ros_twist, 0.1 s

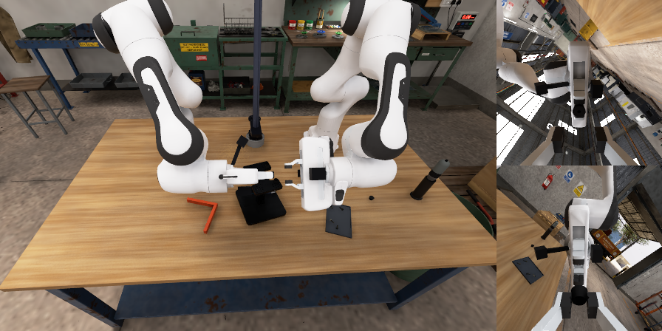R 571 -23 330, 0 100 -1, 71 1 71, 17. L 569 39 329, 0 -100 0, 71 0 -71, 32. Camera 991 -105 770, -72 5 -69, 6 100 1

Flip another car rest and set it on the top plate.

right_twist: {linear: {x: -0.001, y: -0.044, z: 0.000}, angular: {x: 0.00, y: 0.00, z: 0.00}}
right_gripper: {position: 0.013}
left_twist: {linear: {x: -0.001, y: 0.044, z: -0.004}, angular: {x: 0.00, y: 0.00, z: 0.00}}
left_gripper: {position: 0.032}
